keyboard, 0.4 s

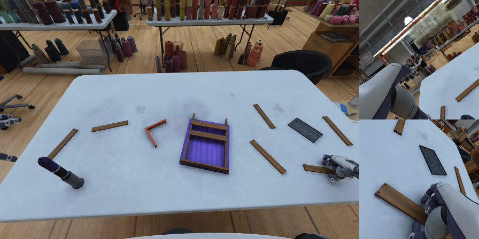R 678 686 274, 0 100 0, 16 0 99, 26, tips 16 19 106, 16 76 108, 6 43 74, -10 40 66, -22 39 60. L -496 379 249, -2 82 57, 4 57 -82, 96, tips 15 12 123, 21 -106 124, 4 -106 125, -13 -107 122, -28 -104 102. Base. Head -3 49. Camera 684, 0 76 65, 100 0 0

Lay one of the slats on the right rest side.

R> f3 x1
